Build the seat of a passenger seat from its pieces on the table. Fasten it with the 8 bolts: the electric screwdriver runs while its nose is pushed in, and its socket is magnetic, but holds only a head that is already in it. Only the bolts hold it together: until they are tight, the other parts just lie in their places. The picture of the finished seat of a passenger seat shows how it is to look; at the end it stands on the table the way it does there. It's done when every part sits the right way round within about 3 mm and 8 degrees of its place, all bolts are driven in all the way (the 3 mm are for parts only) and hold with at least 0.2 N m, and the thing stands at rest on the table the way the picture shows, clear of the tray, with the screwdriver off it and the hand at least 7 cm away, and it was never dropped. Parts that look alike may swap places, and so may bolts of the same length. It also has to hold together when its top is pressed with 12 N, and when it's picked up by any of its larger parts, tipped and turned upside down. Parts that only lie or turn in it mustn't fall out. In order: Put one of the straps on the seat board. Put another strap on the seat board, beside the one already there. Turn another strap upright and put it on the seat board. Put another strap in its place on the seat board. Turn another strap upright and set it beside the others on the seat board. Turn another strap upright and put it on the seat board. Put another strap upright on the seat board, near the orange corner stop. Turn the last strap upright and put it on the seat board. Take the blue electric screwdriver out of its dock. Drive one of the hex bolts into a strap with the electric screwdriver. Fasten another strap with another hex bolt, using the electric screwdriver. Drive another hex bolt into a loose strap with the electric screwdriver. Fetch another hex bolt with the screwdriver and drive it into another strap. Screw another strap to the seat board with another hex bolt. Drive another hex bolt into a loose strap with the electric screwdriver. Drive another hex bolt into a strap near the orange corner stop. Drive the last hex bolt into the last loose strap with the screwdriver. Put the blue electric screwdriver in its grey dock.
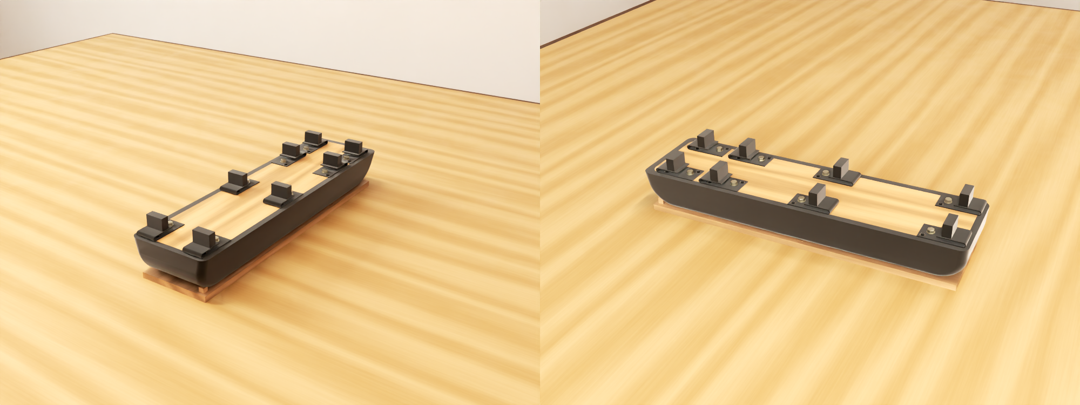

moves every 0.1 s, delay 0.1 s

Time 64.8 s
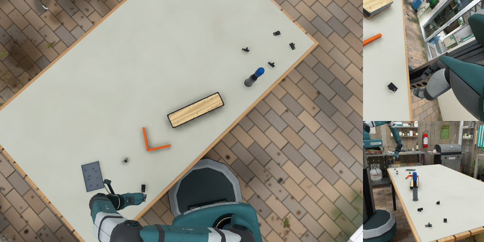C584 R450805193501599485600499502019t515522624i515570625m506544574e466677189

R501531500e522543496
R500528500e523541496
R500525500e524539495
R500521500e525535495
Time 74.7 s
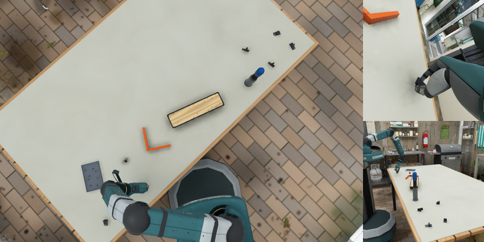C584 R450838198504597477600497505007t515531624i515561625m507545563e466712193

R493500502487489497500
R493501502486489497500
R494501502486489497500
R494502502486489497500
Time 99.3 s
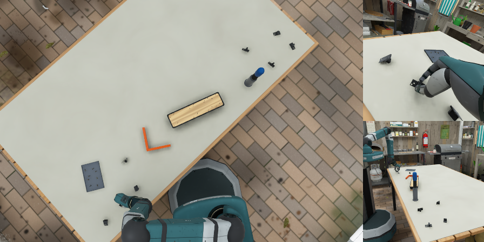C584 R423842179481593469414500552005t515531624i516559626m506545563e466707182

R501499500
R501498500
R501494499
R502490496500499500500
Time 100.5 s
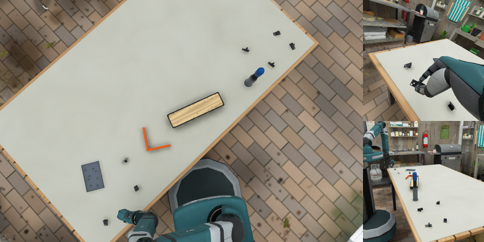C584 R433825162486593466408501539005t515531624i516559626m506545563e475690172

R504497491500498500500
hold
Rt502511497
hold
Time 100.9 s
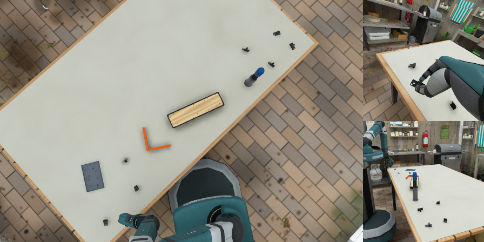C584 R435824159487593466407501537005t515531624i516559626m506545563e476688170

hold
Rt501511497
R500500500500500500500 B503500500
B514500500
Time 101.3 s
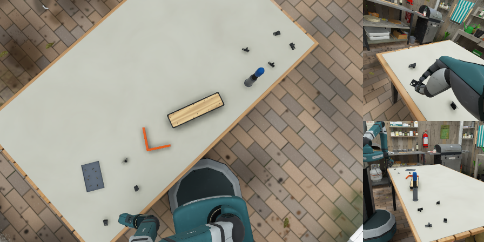C584 R435824159487593466407501537005t516531624i516559626m506545563e476688170

B529500500
B540500500
B542500500
B533500500
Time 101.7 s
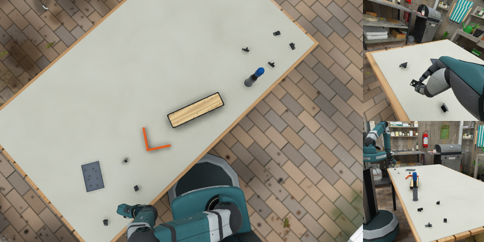C584 R432824172487593466407501537005t516531624i516559626m506545563e474688180

B517500500
R500500499 B504500496
R501500502500501500500 B499500488
R501500509500503500500 B499500478
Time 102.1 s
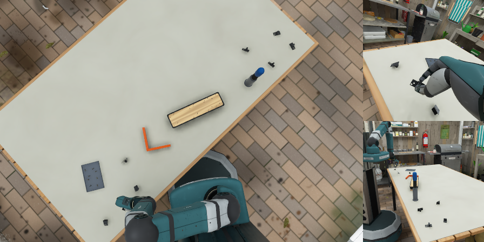C584 R431824179487593466407501538005t516531624i516559626m506545563e473688189

R501499516500504500500 B500500469
R501499517500504500500 B501500460
R502500516500504500500 B500500451
R502500516500504500500 B500500443
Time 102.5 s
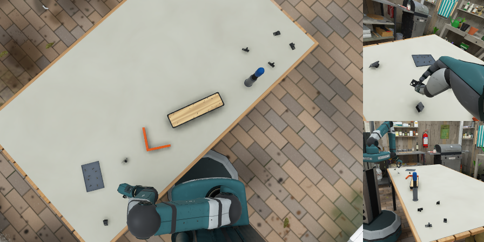C584 R432824196482593468414501552005t516531624i516559626m506545563e474688198

R503500515500504500500 B500500437
R504500514500503500500 B500500432
R505500511501503500500 B500500427
R505500509 B500500422
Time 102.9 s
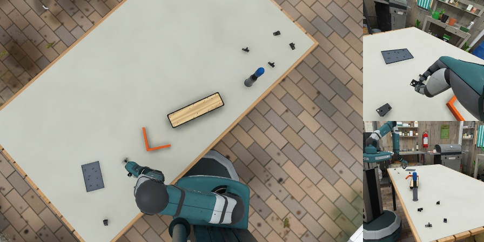C584 R440824223475593474430501571005t516531624i516559626m506545563e480688215

R504500508500502500500 B500500420
R504500507500502500500 B500500419
R503499504 B500500418
R502499502500501500500 B500500419
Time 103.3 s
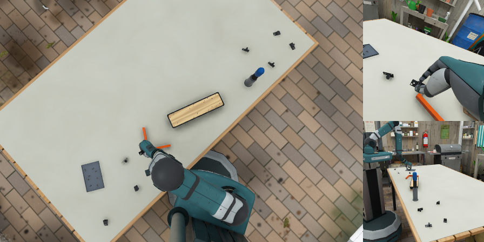C584 R455824249469593482451501587005t516532624i516559626m506545563e491688231

B500500422
R499500498500500500500 B500500425
R497500497500499500500 B500500429
R495500496500498500500 B500500435
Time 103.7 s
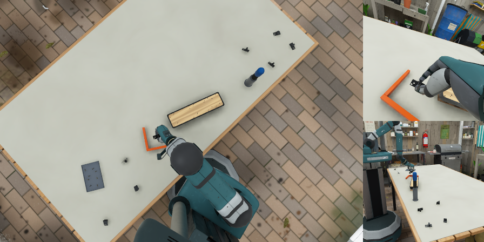C584 R474824268465593489473501596005t516532624i516559626m506545563e505688242

R493500495500498500500 B500500442
R491500494500497500500 B500500449
R490500493500497500500 B500500457
R489500492500496500500 B500500466
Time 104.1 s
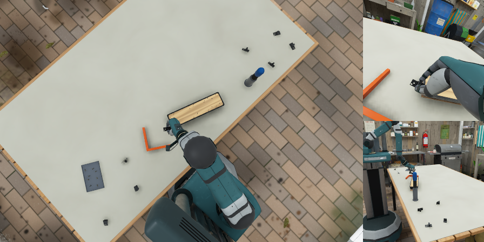C584 R486824276464593494486501599005t516532624i516559626m506545563e515688246

R487500492500496500500 B500500476
R485500492500496500500 B500500485
R485499491500496500500 B501500494
R486499491500496500500 B506500499
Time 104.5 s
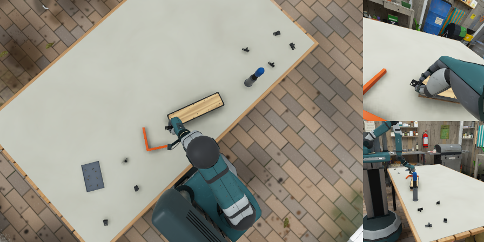C584 R487824277464593494486501599005t516532624i516559626m506545563e517688247

R489500493500497500500 B515500501
R494500497500498501500 B526500501
R498500499 B536500500
B545500500
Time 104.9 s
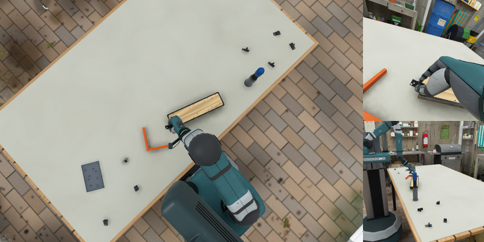C584 R489824280464593493482501598005t516532624i516559626m506545563e519688249

B552500500
B559500500
B563500500
B567500500
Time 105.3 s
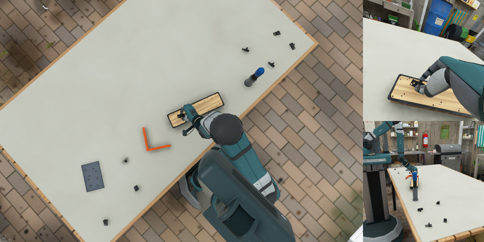C584 R506824295464593493482501598005t516532624i516559626m506545563e535688264

B568500500
Rt502511497 B568500500
B566500499
B563500499
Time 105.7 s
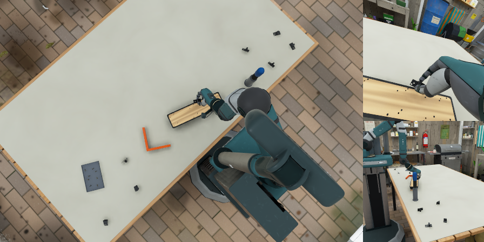C584 R527824315464593493482501598005t516532624i516559626m506545563e556688283

Rt501511497 B558500500
B551500500
B543500500
B534500500
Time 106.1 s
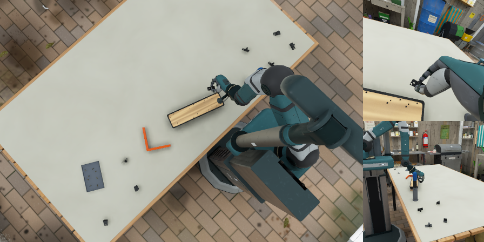C584 R545824331464593493482501598005t516532624i516559626m506545563e575688300

B524500500
B514500500
hold
hold
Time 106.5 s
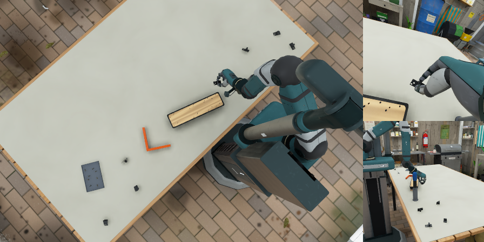C584 R552824338464593493482501598005t516532624i516559626m506545563e583688308

hold
hold
hold
hold
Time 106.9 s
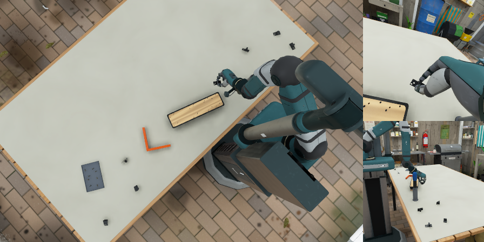C584 R552824337464593493482501598005t516532624i516559626m506545563e583688308

hold
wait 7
R500500499
R497500495500499500500
R493499490500497500500t500511497
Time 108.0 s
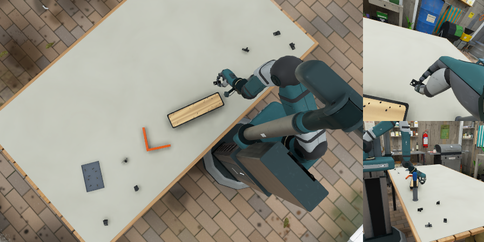C584 R552824337464593493482501598005t516532624i516559626m506545563e583688308

R488500482500495500500
R484502476499494500500
R482503473499493501500
R481504474499493501500
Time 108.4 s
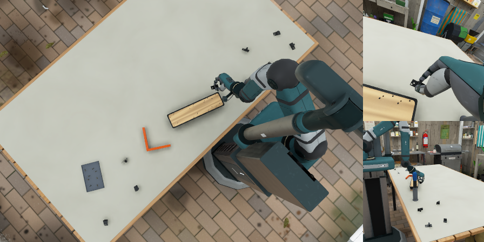C584 R547824330464593490476501597005t515532624i516559626m506545563e579688305

R486504480499495500500
R491503488499497500500
R495502494t502511497
hold
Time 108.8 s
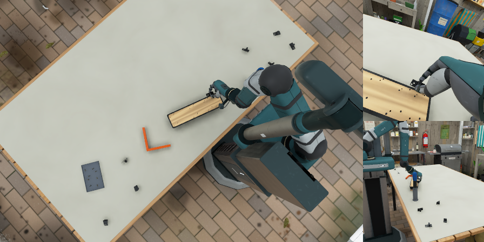C584 R542826322465593486469502595005t515532624i516559626m506545563e574690301

hold
hold
hold
hold
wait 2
